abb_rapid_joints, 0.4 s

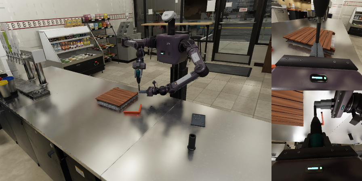R joints 97 28 -90 107 -68 -19 136, 539 16 242, 49 29 -82, -50 86 0, 36. L joints 51 49 -99 95 22 15 -122, 522 18 89, 50 -86 -13, -86 -50 0, 1. Torso joints 702. Base. Camera 1479 1051 751, -60 -68 -42, -73 68 -6
T_ROB_R: MoveAbsJ [97.0,28.0,-90.2,106.6,-67.7,-19.0,135.8], vmax, fine, tool0;
T_ROB_R: g_MoveTo 36.3;
T_ROB_L: MoveAbsJ [50.6,48.9,-99.3,95.2,21.9,15.3,-121.8], vmax, fine, tool0;
T_ROB_L: g_MoveTo 0.9;
Set_torso [702.1];
Set_base [0.0,0.0,0.0];

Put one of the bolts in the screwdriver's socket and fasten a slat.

T_ROB_R: MoveAbsJ [96.9,28.0,-90.3,106.7,-67.4,-19.1,135.7], vmax, fine, tool0;
T_ROB_R: g_MoveTo 26.4;
T_ROB_L: MoveAbsJ [50.5,48.9,-99.2,95.2,22.2,15.3,-121.8], vmax, fine, tool0;
T_ROB_L: g_MoveTo 0.0;
Set_base [0.0,0.1,0.0];
